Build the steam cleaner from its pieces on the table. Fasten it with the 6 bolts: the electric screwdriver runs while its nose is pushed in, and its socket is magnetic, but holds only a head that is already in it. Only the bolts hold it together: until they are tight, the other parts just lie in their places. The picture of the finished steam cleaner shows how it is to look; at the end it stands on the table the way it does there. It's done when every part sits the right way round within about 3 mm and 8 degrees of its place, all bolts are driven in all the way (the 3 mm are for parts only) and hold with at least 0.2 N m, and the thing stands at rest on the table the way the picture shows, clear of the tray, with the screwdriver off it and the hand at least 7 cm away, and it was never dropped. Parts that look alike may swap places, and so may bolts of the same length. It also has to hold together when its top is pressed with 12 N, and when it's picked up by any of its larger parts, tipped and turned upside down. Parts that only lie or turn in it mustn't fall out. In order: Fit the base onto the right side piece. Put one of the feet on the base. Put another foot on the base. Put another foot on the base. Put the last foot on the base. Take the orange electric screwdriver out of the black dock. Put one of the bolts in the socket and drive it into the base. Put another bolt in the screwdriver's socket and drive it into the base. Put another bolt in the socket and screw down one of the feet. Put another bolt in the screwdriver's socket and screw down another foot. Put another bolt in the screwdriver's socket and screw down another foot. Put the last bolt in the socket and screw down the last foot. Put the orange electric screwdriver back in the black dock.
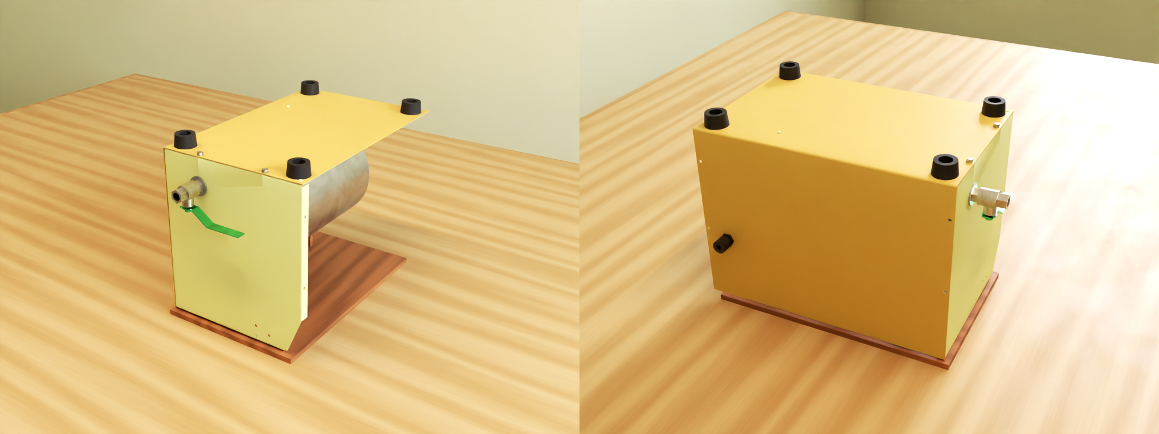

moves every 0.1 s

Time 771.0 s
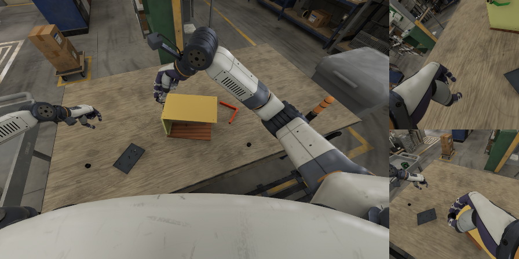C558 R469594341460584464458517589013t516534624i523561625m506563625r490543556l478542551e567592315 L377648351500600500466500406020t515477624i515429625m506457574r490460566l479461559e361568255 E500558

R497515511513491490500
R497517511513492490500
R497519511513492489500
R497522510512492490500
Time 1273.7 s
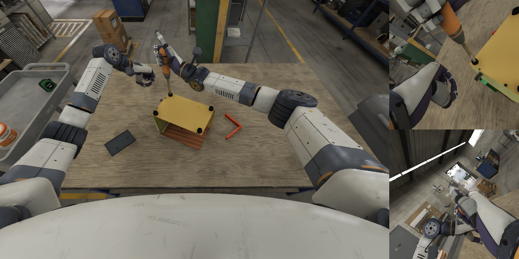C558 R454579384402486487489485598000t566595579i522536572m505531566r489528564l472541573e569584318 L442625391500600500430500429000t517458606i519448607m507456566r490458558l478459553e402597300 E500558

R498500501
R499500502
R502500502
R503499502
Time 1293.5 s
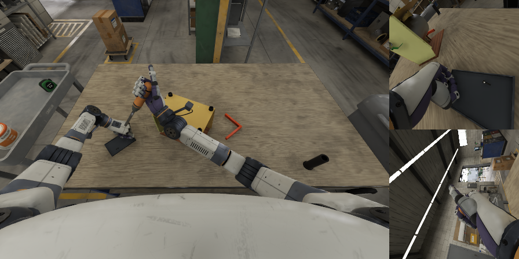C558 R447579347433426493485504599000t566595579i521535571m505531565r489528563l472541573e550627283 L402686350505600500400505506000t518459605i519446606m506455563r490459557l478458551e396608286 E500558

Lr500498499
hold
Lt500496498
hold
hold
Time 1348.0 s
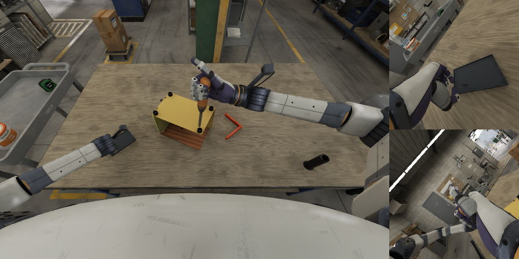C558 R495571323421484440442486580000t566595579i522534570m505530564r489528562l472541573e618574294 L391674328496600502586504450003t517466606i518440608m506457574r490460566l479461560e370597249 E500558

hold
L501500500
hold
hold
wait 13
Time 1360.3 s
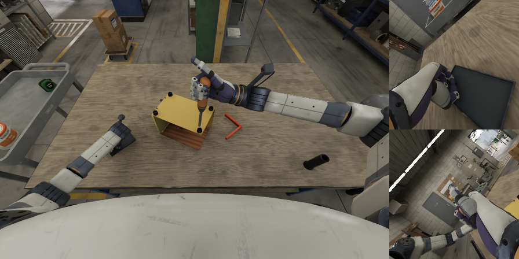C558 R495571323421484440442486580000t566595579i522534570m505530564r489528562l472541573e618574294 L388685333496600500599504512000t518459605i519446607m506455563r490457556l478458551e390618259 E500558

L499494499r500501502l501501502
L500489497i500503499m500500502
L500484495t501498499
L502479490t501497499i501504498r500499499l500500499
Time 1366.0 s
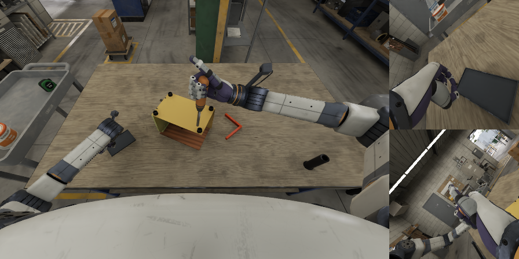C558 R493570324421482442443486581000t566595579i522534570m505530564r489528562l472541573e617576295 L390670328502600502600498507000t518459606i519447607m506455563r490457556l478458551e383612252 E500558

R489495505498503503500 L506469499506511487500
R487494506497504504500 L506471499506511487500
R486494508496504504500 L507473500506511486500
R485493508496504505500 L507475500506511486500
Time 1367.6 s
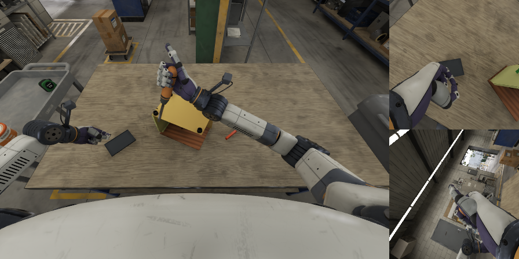C558 R470564337420450466465492593000t566595579i522534570m505530564r489528562l472541573e585612294 L405644329571570508561444444000t518459606i519447607m506455563r490457556l478458551e367589229 E500558

R483504507495505505500 L507499501506511487500
R483504506495504506500 L508499502506511487500
R483505507495504506500 L508499501506511486500
R484506507496504506500 L508500501506511487500
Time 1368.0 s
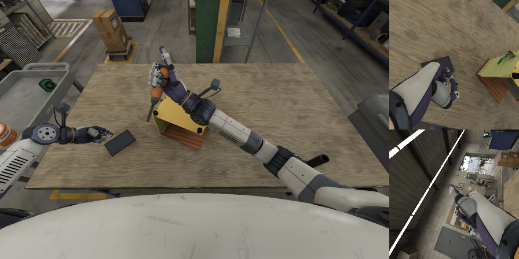C558 R463566341423441476472496596000t566595579i522534570m505530564r489528562l472541573e572621290 L409642329584554500538440430000t518459606i519447607m506455563r490457556l478458551e369594228 E500558

R484507508496505505500 L509501501506511487500
R483507507496505505500 L509500502507511486500
R484506507496504505500 L509499502507512486500
R486506506496504504500 L510499502506512486500
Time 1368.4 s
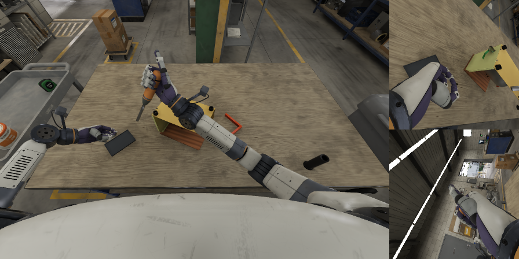C558 R457568344426435483478499598000t566595579i522534570m505530564r489528562l472541573e560626285 L412642329592539492518441421000t518459606i519447607m506455563r490457556l478458551e374603231 E500558

R489506506496503504500 L510499502506511487500
R489507506496503504500 L511499502506511487500
R489508504497503503500 L510497501506511487500
R489508502498503503500 L509496501506511487500
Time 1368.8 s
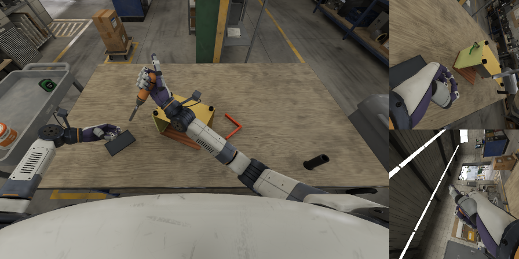C558 R452572347430429490483503598000t566595579i522534570m505530564r489528562l472541573e551628281 L417641329595521478492448415000t518459606i519447607m506455563r490457556l478458551e379610237 E500558

R490509499 L508495501506511488500
R492508498499500501500 L508495501505510489500
R494507497499500500500e499500502 L510493502504508490500
R495506497 L512491503503507492500
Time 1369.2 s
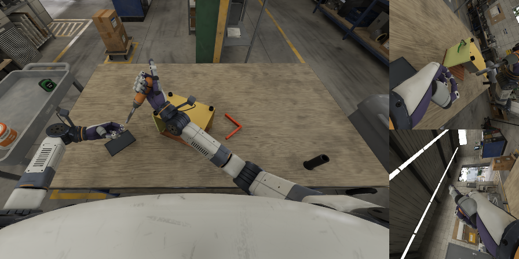C558 R449575347431428492484504599000t566595579i522534570m505530564r489528562l472541573e548629279 L420638329594508466472457414000t518459606i519447607m506455563r490457556l478458551e384614244 E500558

R495504497 L512488504502505495500
R496503498 L510487505
R497502499e501498503 L506491503
hold
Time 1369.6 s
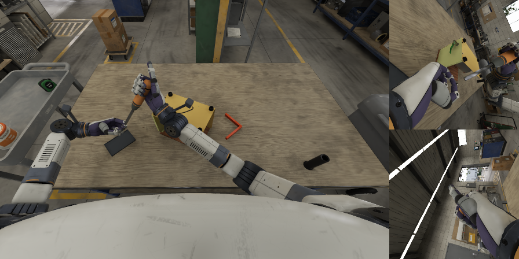C558 R447577346431428492484505599000t566595579i522534570m505530564r489528562l472541573e548628280 L424633331592505462467460415000t518459606i519447607m506455563r490457556l478458551e385615248 E500558

hold
L500500500
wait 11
L500499500503497500500
L500498500506493502500
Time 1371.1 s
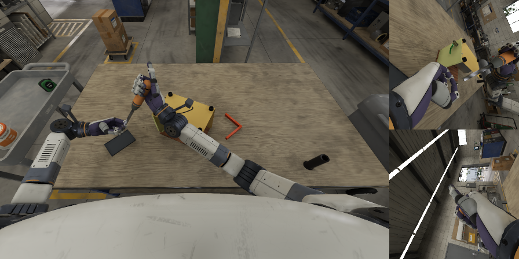C558 R447577346431428492484505599000t566595579i522534570m505530564r489528562l472541573e548628280 L424633331593505463468461414000t518459606i519447607m506455563r490457556l478458551e385615247 E500558

L501498499508490504500
L501498499509488504500
L501498500510487504500
L501498500510487505500
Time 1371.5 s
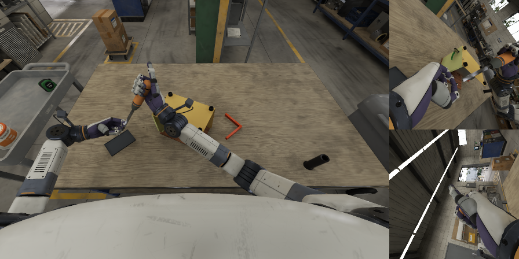C558 R447577346431428492484504599000t566595579i522534570m505530564r489528562l472541573e548628281 L425633332597514479484471406000t518459606i519447607m506455563r490457556l478458551e386617238 E500558

L500498500510488505500
L501498500509489504500
L501498501508491503500
L501499500506492502500e506503485
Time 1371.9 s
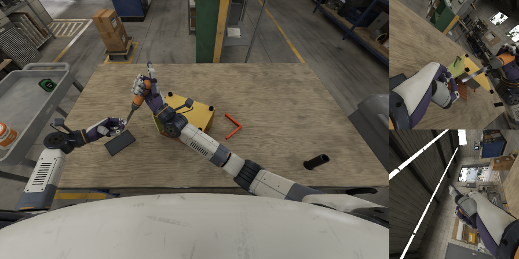C558 R447577346431428492484504599000t566595579i522534570m505530564r489528562l472541573e548628281 L425632333598521494498481402000t518459606i519447607m506455563r490457556l478458551e390619229 E500558

L500499500505493502500
L500499500504495502500
L500499500503497501500
hold
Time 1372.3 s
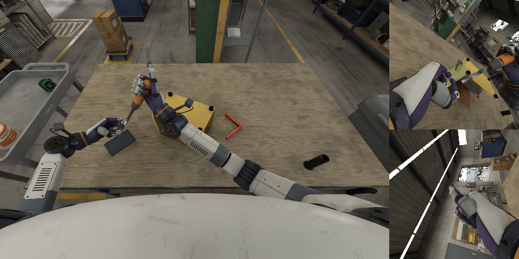C558 R447577346431428492484504599000t566595579i522534570m505530564r489528562l472541573e548628281 L425632333597524504507488401000t518459606i519447607m506455563r490457556l478458551e391620225 E500558

hold
hold
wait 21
L501499500
L504495501500500501500
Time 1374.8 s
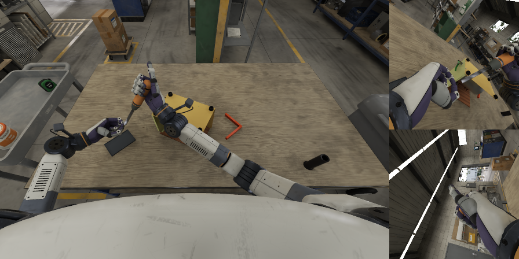C558 R447577346431428492484504599000t566595579i522534570m505530564r489528562l472541573e548628281 L425632333597524505508488401000t518459606i519447607m506455563r490457556l478458551e391620225 E500558

L506492503499500502500
L506493502
L504495502
L502496501
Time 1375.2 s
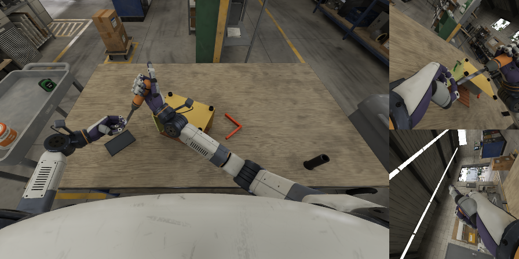C558 R447577346431428492484504599000t566595579i522534570m505530564r489528562l472541573e548628281 L427630334597526504508488401000t518459606i519447607m506455563r490457556l478458551e390619226 E500558

Lt500496498
L502498501
L503500501
L504500501
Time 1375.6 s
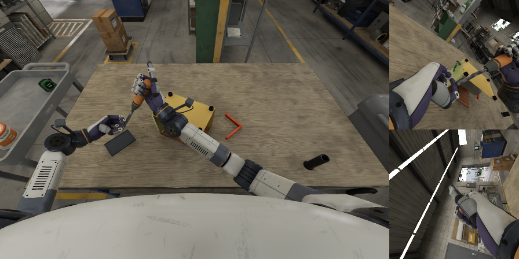C558 R447576346431428492484504599000t566595579i522534570m505530564r489528562l472541573e548628281 L428629334597525505508488401000t518459606i519447607m506455563r490457556l478458551e390619226 E500558

L504500501
L503500501
hold
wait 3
L501499500
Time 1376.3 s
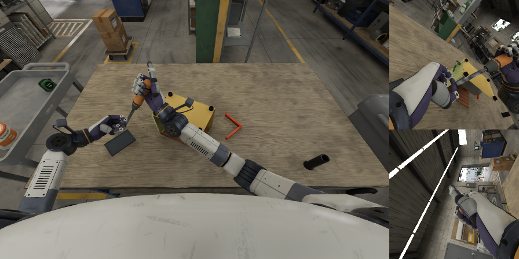C558 R447577346430429492484504599000t566595579i522534570m505530564r489528562l472541573e549628281 L428630335597525505508488401000t517459605i519446607m506455563r490457556l478458551e390619226 E500558

Lt502496498i501505497e494494500
Le483485500
Li501506497e475477500
Le473473502
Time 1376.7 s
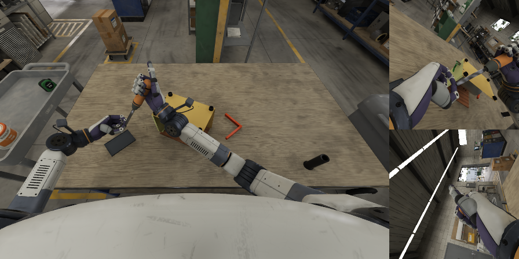C558 R447577346430429492484504599000t566595579i522534570m505530564r489528562l472541573e549628281 L428630335597525504508488401000t517459605i520447607m506455563r490457556l478458551e385614226 E500558

Le474472503
Lt502495498e477474504
L501499500504496502500e488485495
L501499500509490504500
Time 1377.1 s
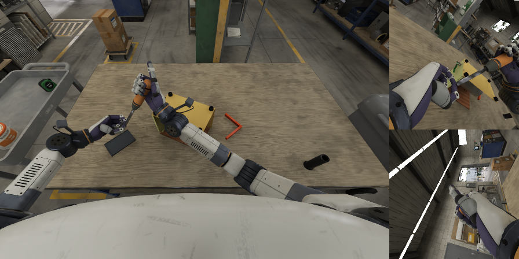C558 R447577346430429492484504599000t566595579i522534570m505530564r489528562l472541573e549628281 L428630335596527508511491401000t517460606i520447608m506455563r490457556l478458551e377605226 E500558

L501498498511485506500
L500498498511483508500
L500498498510483509500
L501498499509483510500i500505496
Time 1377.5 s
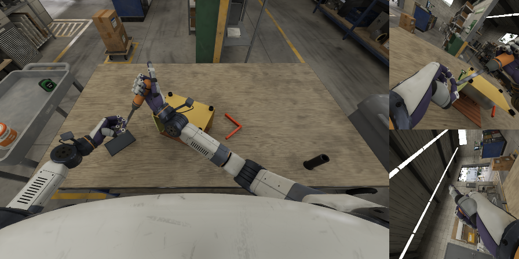C558 R447577346430429492484504599000t566595579i522534570m505530564r489528562l472541573e549628281 L428630336588534533533507406000t517460606i520447608m506455563r490457556l478458551e381607217 E500558

Ri500501495 L501498499509482509500
L501498499509482509500
L501498498510483508500e494490496
L501498498512484507500e509506491
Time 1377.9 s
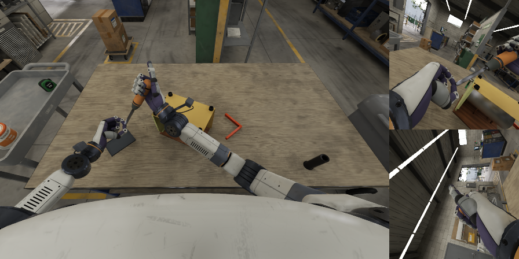C558 R447576346430429492484504599000t566595579i522534570m505530564r489528562l472541573e549628281 L427629336573537557552523418000t517459605i519447607m506455563r490457556l478458551e378601213 E500558

L502499498513484505500
L502498498513485505500
L502499499512485505500
Rr500503494 L501499500512484506500
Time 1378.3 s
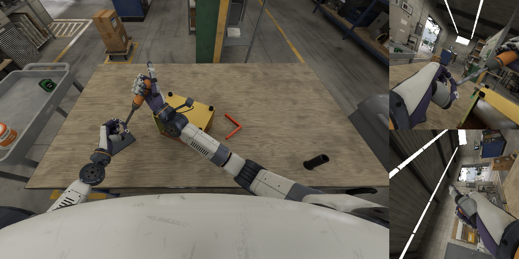C558 R447577346430429492484504599000t566595579i522534570m505530564r489528562l472541573e549628281 L427629336557531576565540435000t517459605i519447607m506455563r490457556l478458551e390612207 E500558

L501499500513484506500
L501499500513484506500
L502499499512484506500
L502498499510483505500t503495498
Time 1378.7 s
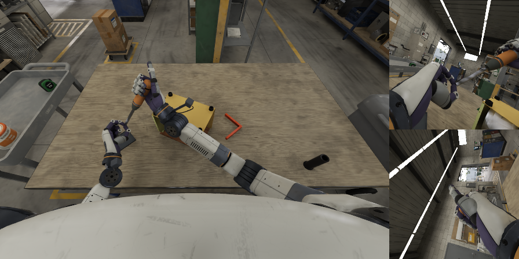C558 R447577346430429492484504599000t566595579i522534570m505530564r489527561l472541573e549628281 L426629337537521591573554458000t517459605i519447607m506455563r490457556l478458551e402621206 E500558

L503498498509481505500
L503499499508481505500
L503499499503483503500
L502498499496487499500e534511498
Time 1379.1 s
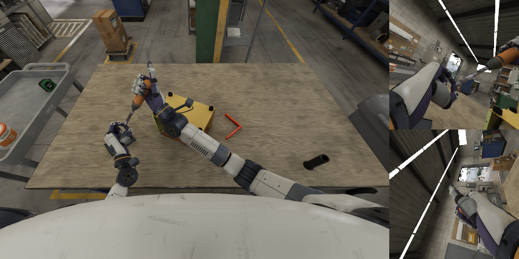C558 R447577346431429492484504599000t566595579i522534570m505530564r489527561l472541573e549628281 L426629336513516598578560480000t518459606i519447607m506455563r490457556l478458551e417628206 E500558

L502497498491489497500e527507496
L502497498490491496500e520505499
L502498499493494497500
L502498500497497499500
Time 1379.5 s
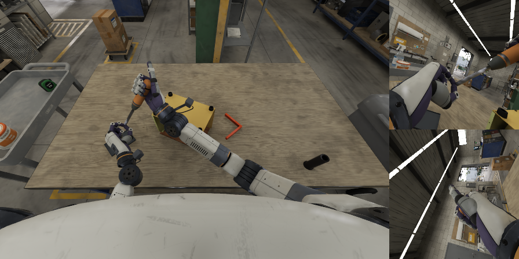C558 R447576346431428492484505599000t566595579i522534570m505530564r489527561l472541573e548628281 L426629336504526596582554482000t517459606i519447607m506455563r490457556l478458551e426630205 E500558

hold
hold
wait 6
Lt503496498i501504497
Lt503497499i501504498
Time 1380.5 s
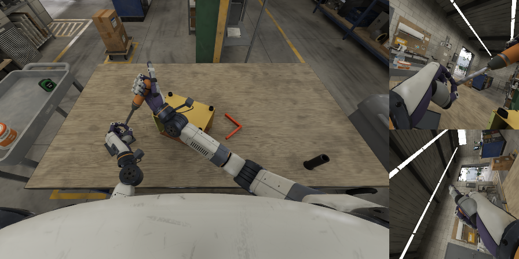C558 R447576346430429492484505599000t566595579i522534570m505530564r489527561l472541573e549628281 L426629335503526596582554483000t518459606i519447607m506455563r490457556l478458551e427630205 E500558

L500499500t502497499i501503498
L500500500t502498499
L499501499m500500501l500500501
L498502499r500500501
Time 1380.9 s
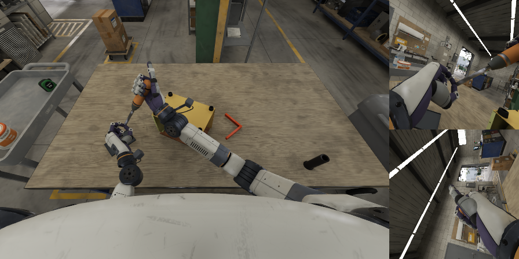C558 R447577346430429492484505599000t566595579i522534570m505530564r489527561l472541573e548628281 L425629335503526597582554483000t518459606i520447607m506455563r490457556l478458551e426630205 E500558

L497503498i500502498m500501502
L496504498t501498499
L496505498l501501501
L497505498i500502499m500500501r500501501
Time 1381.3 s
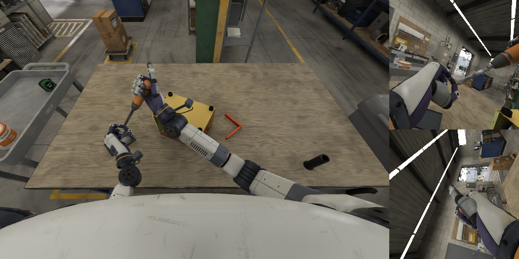C558 R447577346431428492484505599000t566595579i521534570m505530564r489527561l472541573e548628280 L424631335503526596582554483000t519460606i519447607m506456565r490457558l479459552e425630204 E500558

L498504498
hold
Lt499499499
hold
Lt499499499
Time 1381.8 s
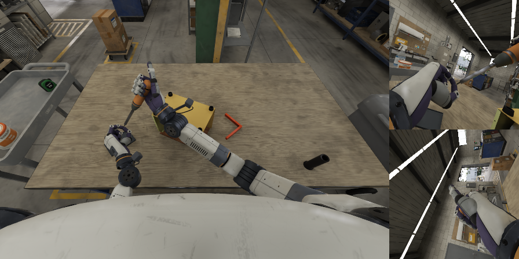C558 R447577346431428492484505599000t566595579i521534570m505530564r489527561l472541573e548628281 L423631334503526596582554483000t518459605i519448606m506456565r490458558l479459553e425629204 E500558

Li500501500m500500501
hold
hold
hold
Li500501500
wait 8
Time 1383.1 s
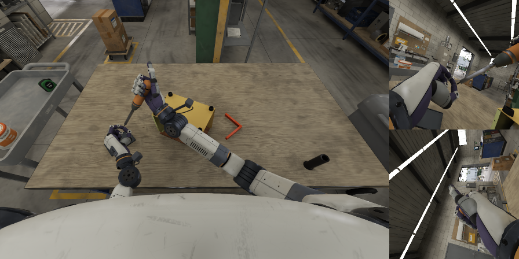C558 R447577346431428492484504599000t566595579i521534570m505530564r489527561l472541573e548628281 L423631334503526596582554483000t518459605i519448607m506456566r490458558l479459553e425629204 E500558

hold
hold
hold
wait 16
R503494501 L497503499
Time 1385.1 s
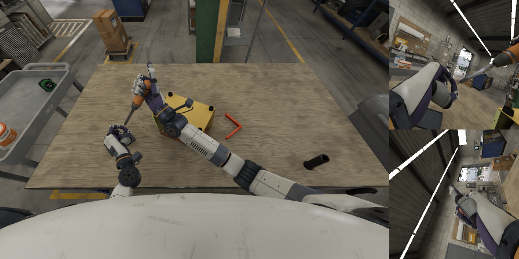C558 R447577346431428492484505599000t566595579i521534570m505530564r489527561l472541573e548628281 L423631334503526596582554483000t518459605i519448607m506456566r490458558l479459553e425629204 E500558

R509487504e508497506 L494508497
R510485504 L493509496
hold
R501497500
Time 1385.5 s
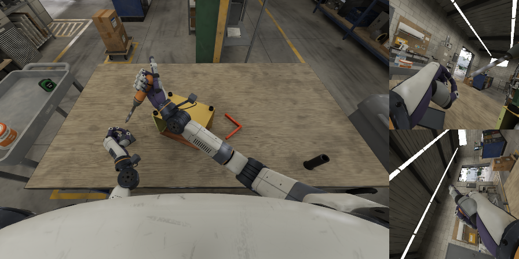C558 R450573348431428492484505599000t566595579i521534570m505530564r489527561l472541573e551627282 L421634333503526596582554483000t518459605i519448607m506456566r490458558l479459553e423628203 E500558

hold
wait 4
R503497500500500499500
R512492503501500496500
R524486506503501492500
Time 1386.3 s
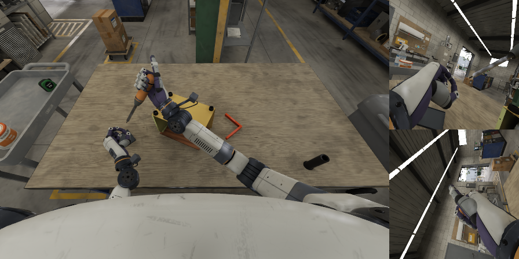C558 R452572348429430492484505599000t566595579i521534570m505530564r489527561l472541573e552627282 L422634334503526596582554483000t518459605i519448607m506456566r490458558l479459553e423628203 E500558

R538480509505502488500
R546478510506502485500
R551478512507502483500
R553481512507502482500
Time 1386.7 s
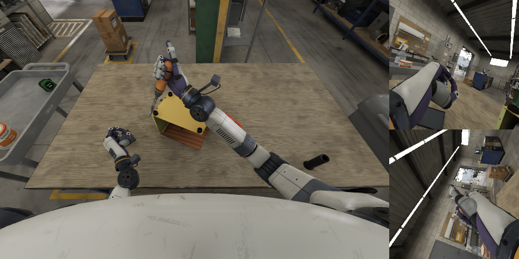C558 R465565351419443490487501599000t566595579i521534570m505530564r489527561l472541573e570623287 L421634333503526596582554483000t518459605i519448607m506456566r490458558l479459553e423628203 E500558

R553487511507502482500
R552493510507502483500
R550498510508501483500
R549502510508501482500
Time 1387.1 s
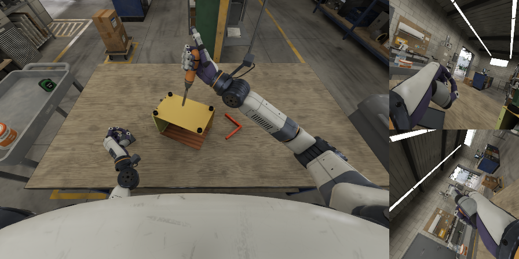C558 R488562356406468487489493599000t566595579i521534570m505530564r489527561l472541573e599604293 L421634333503526596582554483000t518459605i519448607m506456566r490458558l479459553e423628203 E500558

R546506510507502483500
R541511508505502486500
R528518505504501490500
R514523502
